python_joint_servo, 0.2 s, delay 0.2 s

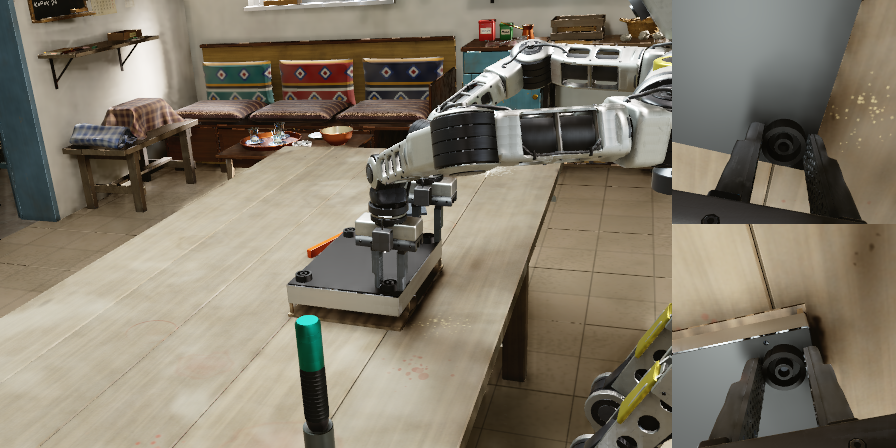R joints 95 5 -117 69 104 -66 -34, 504 -6 83, 3 1 -100, -100 -9 -3, 31. L joints 97 43 -117 92 -87 67 -38, 484 233 83, 3 0 -100, -100 -9 -3, 32. Torso joints 386. Base. Camera -32 1333 647, 46 -82 -34, -88 -46 -7
right.servo_j([1.664, 0.085, -2.042, 1.211, 1.814, -1.158, -0.602])
right.gripper.move(0.031)
left.servo_j([1.693, 0.753, -2.037, 1.604, -1.514, 1.170, -0.660])
left.gripper.move(0.032)
torso.move(0.386)
base.move(0.000, 0.000, 0.000)

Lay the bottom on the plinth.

right.servo_j([1.664, 0.086, -2.046, 1.219, 1.801, -1.147, -0.597])
right.gripper.move(0.000)
left.servo_j([1.692, 0.756, -2.039, 1.611, -1.528, 1.160, -0.642])
left.gripper.move(0.021)
